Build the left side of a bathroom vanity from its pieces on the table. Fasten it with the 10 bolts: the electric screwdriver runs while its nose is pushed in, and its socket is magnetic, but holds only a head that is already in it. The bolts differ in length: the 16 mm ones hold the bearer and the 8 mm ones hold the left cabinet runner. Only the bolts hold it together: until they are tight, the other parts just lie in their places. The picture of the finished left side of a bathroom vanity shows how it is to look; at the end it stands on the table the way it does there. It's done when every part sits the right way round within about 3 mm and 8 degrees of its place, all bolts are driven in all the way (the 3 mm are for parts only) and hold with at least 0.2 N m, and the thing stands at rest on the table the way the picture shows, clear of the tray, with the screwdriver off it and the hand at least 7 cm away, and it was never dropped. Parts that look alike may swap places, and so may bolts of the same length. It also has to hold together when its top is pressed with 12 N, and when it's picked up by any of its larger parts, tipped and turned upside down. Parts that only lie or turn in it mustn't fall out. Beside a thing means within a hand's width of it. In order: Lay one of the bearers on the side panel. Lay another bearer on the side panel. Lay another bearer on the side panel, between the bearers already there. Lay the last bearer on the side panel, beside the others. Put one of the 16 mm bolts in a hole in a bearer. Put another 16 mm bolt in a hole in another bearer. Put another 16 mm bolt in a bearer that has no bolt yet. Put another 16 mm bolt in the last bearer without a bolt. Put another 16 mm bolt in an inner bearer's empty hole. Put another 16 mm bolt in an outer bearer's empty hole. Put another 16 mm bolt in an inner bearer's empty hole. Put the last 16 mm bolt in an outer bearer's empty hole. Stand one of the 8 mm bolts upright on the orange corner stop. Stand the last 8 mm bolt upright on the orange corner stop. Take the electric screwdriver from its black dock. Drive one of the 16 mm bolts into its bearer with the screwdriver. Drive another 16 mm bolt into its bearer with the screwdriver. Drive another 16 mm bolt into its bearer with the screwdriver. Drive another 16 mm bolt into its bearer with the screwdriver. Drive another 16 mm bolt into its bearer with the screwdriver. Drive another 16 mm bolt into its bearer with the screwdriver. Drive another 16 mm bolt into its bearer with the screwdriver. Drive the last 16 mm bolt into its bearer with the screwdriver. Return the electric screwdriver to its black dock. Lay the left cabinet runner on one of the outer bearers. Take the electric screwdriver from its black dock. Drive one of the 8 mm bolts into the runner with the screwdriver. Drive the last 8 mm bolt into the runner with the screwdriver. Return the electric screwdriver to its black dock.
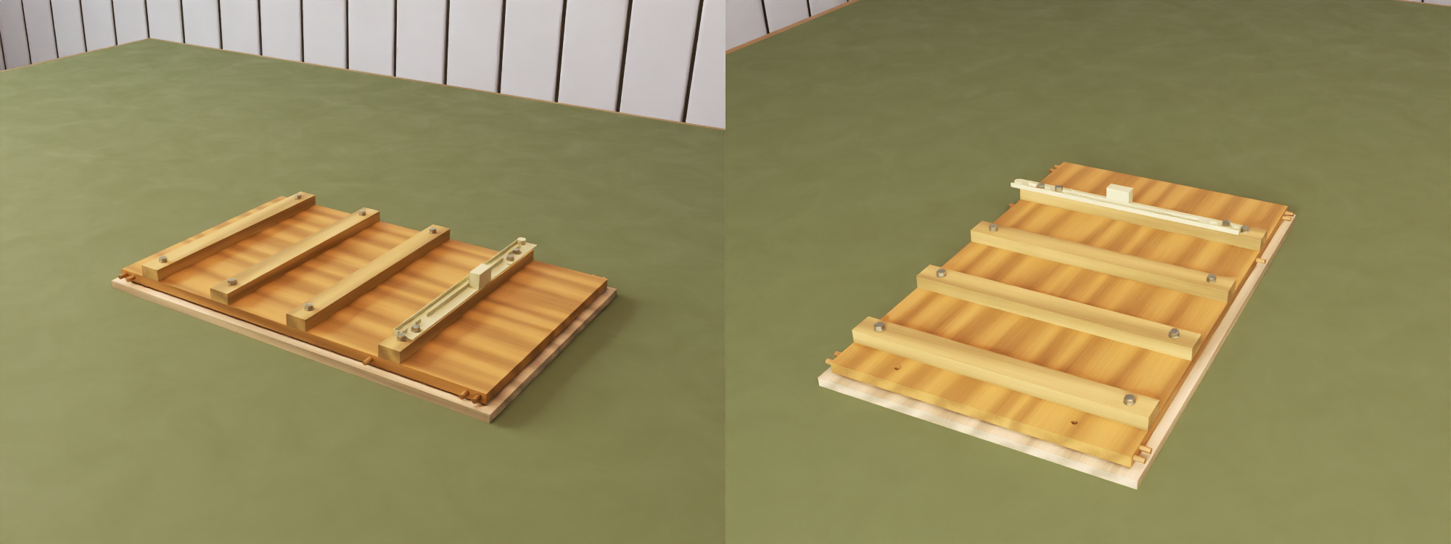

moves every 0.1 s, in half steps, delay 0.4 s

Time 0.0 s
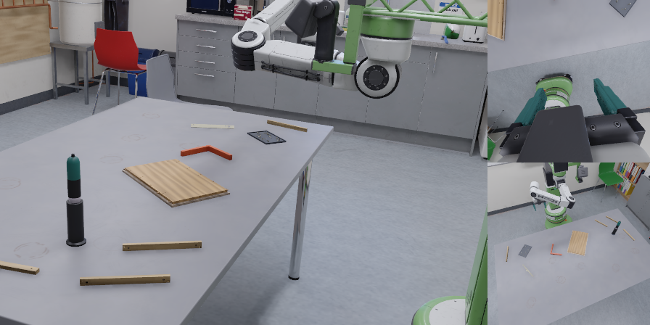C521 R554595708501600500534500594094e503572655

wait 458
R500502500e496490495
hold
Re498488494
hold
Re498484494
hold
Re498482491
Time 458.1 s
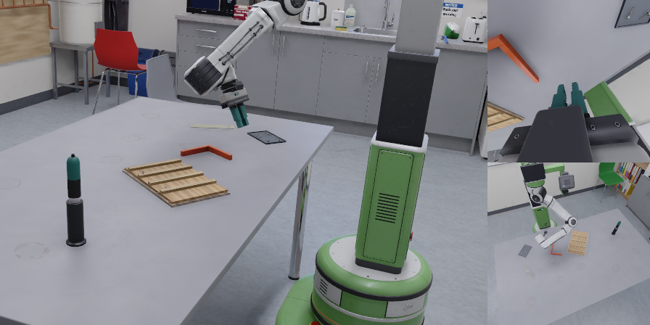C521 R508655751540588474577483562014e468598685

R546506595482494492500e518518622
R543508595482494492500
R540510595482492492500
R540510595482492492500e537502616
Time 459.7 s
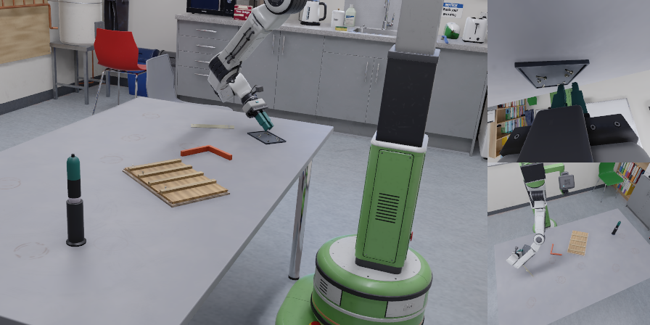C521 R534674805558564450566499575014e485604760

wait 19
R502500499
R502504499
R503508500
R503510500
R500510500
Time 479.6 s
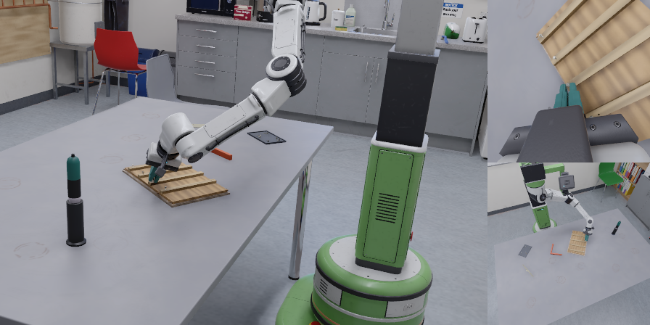C521 R437672647465582546593528523006e529585635

R502502499
hold
hold
R500500500
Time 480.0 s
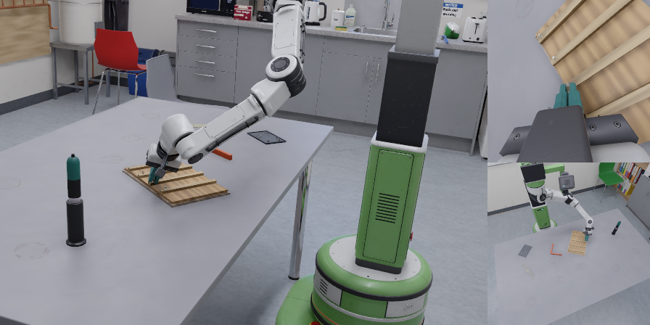C521 R437673647465582546593528522006e529585635

R500502500
hold
R500500500
hold
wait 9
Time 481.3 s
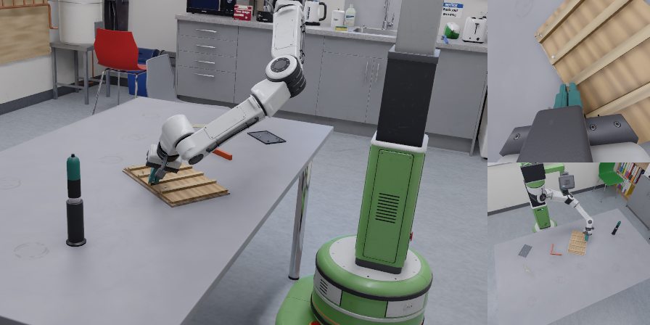C521 R437673647465582546593528523006e529586635

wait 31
R498498501
R498496501
hold
hold
R501500502
hold
hold
R502502499
R500502500
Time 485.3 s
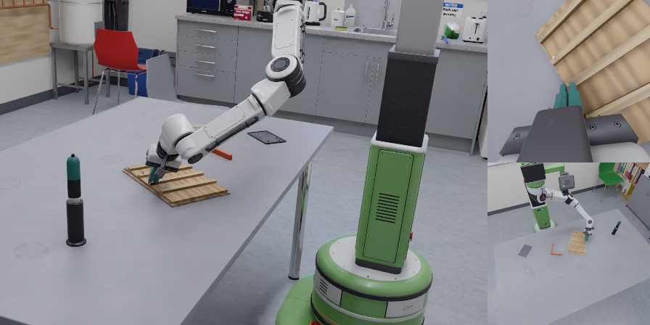C521 R437672647465582546593528523006e529585635

hold
hold
R500500500
R500502500
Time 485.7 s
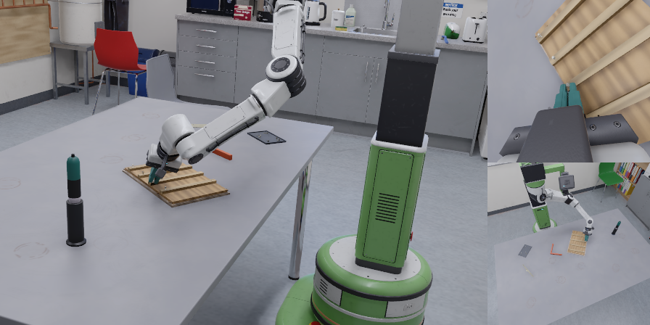C521 R437673647465582546593528523006e529586635

hold
R500502500
hold
R502500499
R502500499
hold
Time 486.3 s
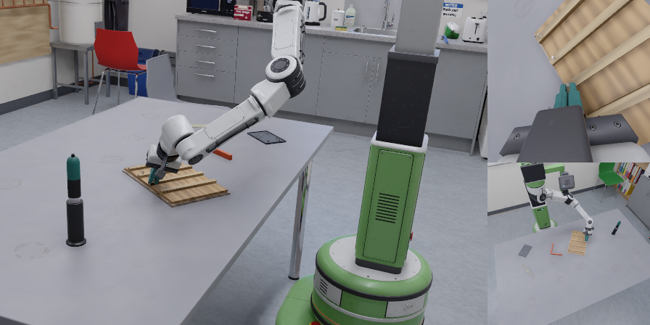C521 R437673647465582546593528523006e529586636

hold
hold
hold
hold
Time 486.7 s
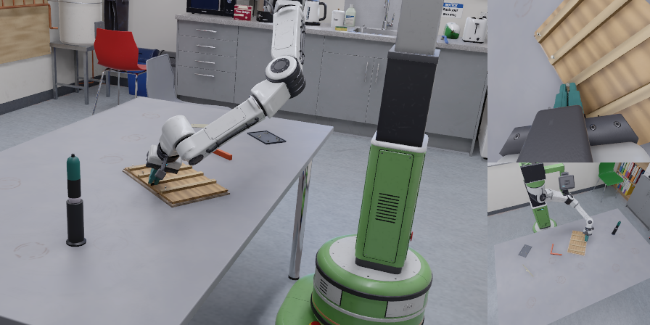C521 R437674647465582546593528523006e529586636

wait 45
R500500500500500500508
hold
hold
hold
hold
hold
hold
hold
hold
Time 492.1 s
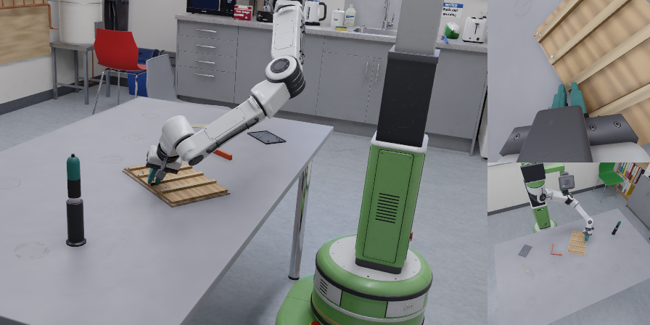C521 R437674647465582546593528523014e529586636

hold
hold
hold
hold
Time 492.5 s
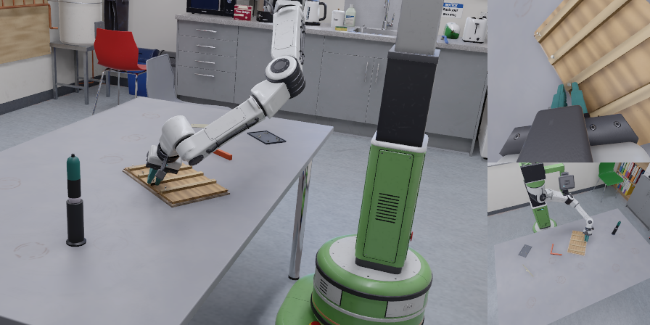C521 R437674647465582546593528523014e529586636

hold
hold
hold
hold
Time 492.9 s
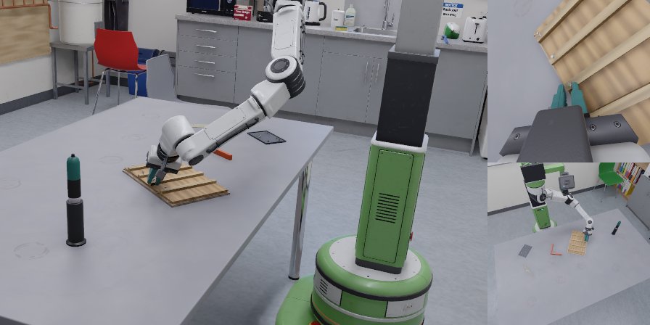C521 R437674647465582546593528523014e529586636

hold
hold
hold
hold
